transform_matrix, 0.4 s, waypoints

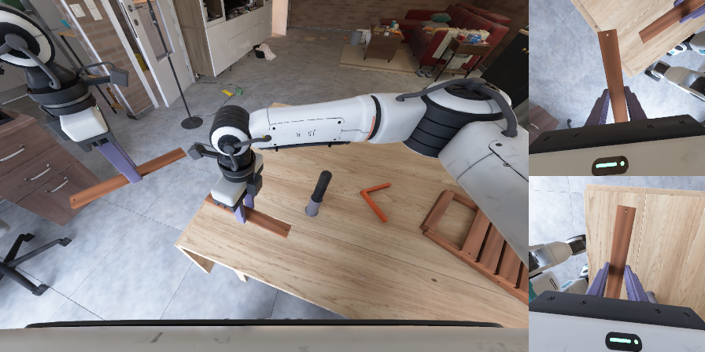R 378 50 148, 0 0 -100, 90 -43 0, 35. L 425 315 257, 0 0 -100, -77 -64 0, 35. Base. Head 0 50. Camera 147 0 573, 64 0 -77, 0 -100 0
right matrix: 0.435 0.900 0.000 0.378 0.900 -0.435 0.001 0.050 0.001 0.000 -1.000 0.148; gripper: 0.035
left matrix: 0.644 -0.765 -0.002 0.425 -0.765 -0.644 -0.003 0.315 0.001 0.004 -1.000 0.257; gripper: 0.035
base: 0.000 0.000 0.000
head: -0.001 0.873

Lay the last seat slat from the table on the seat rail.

right matrix: 0.473 0.878 -0.071 0.376 0.881 -0.473 0.012 0.043 -0.023 -0.069 -0.997 0.240; gripper: 0.000
left matrix: 0.644 -0.765 -0.002 0.425 -0.765 -0.644 -0.003 0.315 0.001 0.003 -1.000 0.258; gripper: 0.025
